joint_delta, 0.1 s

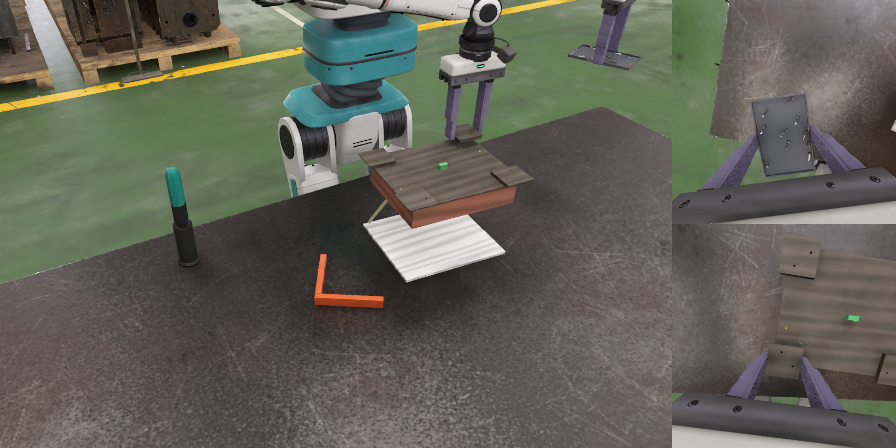R joints 103 5 -105 82 -75 78 78, 453 31 208, 0 0 -100, -8 -100 0, 58. L joints 111 84 -98 97 -86 102 37, 388 503 277, 0 0 -100, 40 -92 0, 96. Torso joints 392. Base. Camera 1351 -741 802, -72 37 -59, 46 89 0

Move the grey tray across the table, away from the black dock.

R499500499497500500500490 L503499503501501505501490 B500500500
